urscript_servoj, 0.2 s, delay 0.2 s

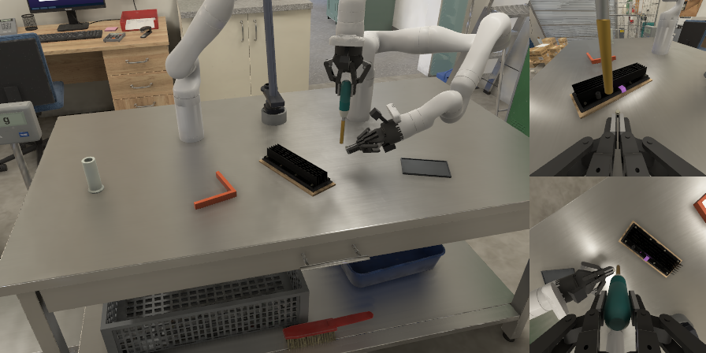R joints 62 39 25 56 -15 87 -70, 427 116 288, 1 0 -100, -47 -88 -1, 31. L joints -51 79 -60 108 0 41 111, 424 160 82, -16 -89 -42, -98 18 0, 2. Camera 1579 -363 778, -82 17 -54, 21 98 -2
servoj([1.0782, 0.6797, 0.4360, 0.9794, -0.2648, 1.5179, -1.2135]) # right
rq_move(164) # right
servoj([-0.8846, 1.3804, -1.0442, 1.8817, 0.0046, 0.7234, 1.9405]) # left
rq_move(249) # left

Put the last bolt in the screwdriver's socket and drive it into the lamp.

servoj([1.1000, 0.7018, 0.4043, 0.9503, -0.2620, 1.5201, -1.1662]) # right
rq_move(255) # right
servoj([-0.9064, 1.3786, -1.0417, 1.8941, 0.0071, 0.7200, 1.9442]) # left
rq_move(254) # left
